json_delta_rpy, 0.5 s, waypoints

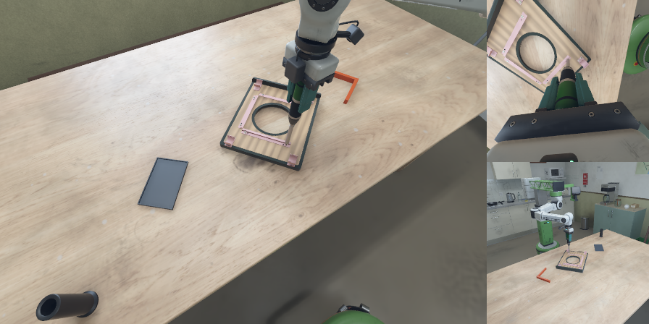R 756 -144 196, -1 -1 -100, -100 -3 1, 31. Base. Head -31 59. Camera 500 160 552, 44 -27 -86, -52 -85 0

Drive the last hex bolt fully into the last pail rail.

{"arm": {"position": {"x": 1.2, "y": 0.6, "z": -8.1}, "grip": 0.00}, "base": {"forward": -0.1, "left": 0.4, "turn_left": 0.0}}
